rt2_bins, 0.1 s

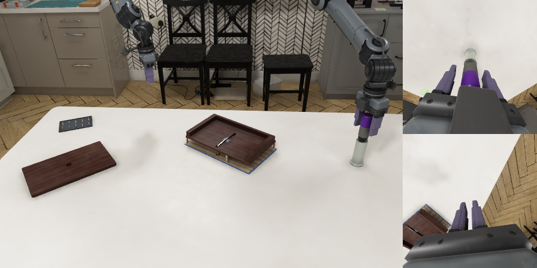R 148 -340 205, 0 0 -100, -84 -54 0, 14. L 383 500 158, 0 0 -100, -87 -50 0, 62. Base. Camera 1482 155 812, -82 -17 -54, -18 98 -5

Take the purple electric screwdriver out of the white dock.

0 128 128 128 128 128 128 216 128 128 124 128 128 128 86 128 128 128
